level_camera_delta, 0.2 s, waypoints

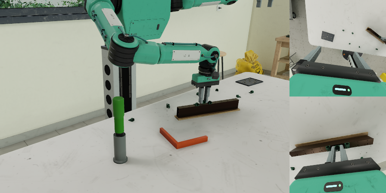R 262 429 1055, -1 100 2, -94 0 -34, 15. L 618 40 1405, -1 100 0, -76 0 -65, 110. Base. Camera 500, 0 36 93, 100 0 0

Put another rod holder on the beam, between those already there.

R500501500499500500485 L500500500500500500500 B500500500
